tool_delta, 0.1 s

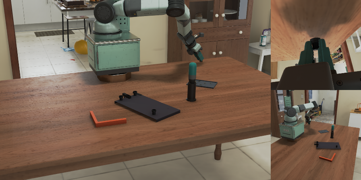R 408 646 2298, 52 78 34, -55 0 84, 13. Camera 685, 0 35 94, 100 1 0

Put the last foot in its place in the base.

R499496491496515493487
